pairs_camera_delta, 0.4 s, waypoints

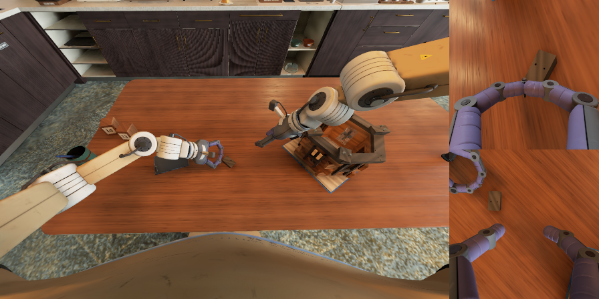R 140 -41 534, -35 21 91, 71 -58 40, 48, tips 0 -33 146, 0 32 146. L -10 23 635, 69 12 71, -15 99 -2, 0, tips 0 7 129, 0 -6 130. Base. Head 0 55. Camera 598, 0 -57 -82

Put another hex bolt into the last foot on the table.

R: position x=+0 y=+0 z=+0 rotation rx=+0.0 ry=+0.1 rz=+0.0 grip=+1 thumb thumb_x=+0 thumb_y=+0 thumb_z=+0 index index_x=+0 index_y=+1 index_z=+0 | L: position x=+34 y=-4 z=-1 rotation rx=-18.4 ry=+2.7 rz=-23.7 thumb thumb_x=+0 thumb_y=-2 thumb_z=-1 index index_x=+0 index_y=+4 index_z=-2 | base forward=+0 left=+0 turn_left=+0.0 | head pan=+0.1 tilt=+0.0
